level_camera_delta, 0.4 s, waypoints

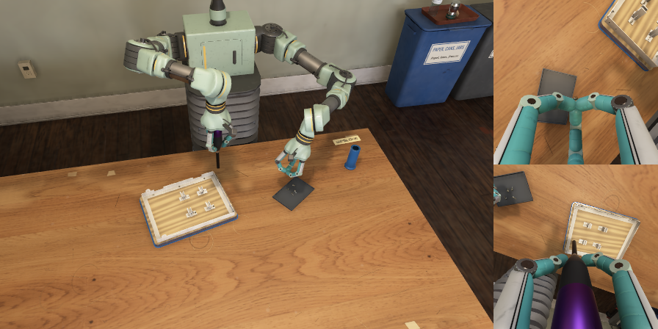R -86 875 908, -3 100 -2, -99 -3 -14, 24, tips 0 -22 144, 17 9 144, -17 9 144. L 163 1045 937, -32 93 -18, -94 -33 0, 0, tips 0 8 131, 7 -4 131, -6 -4 130. Base. Camera 1165, 1 73 68, 100 -2 0

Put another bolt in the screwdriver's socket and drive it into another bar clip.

R578475565500502499485t502525485i469479472m522487486 L437485517468530542500t500498499i498501499m501500499 B500500500
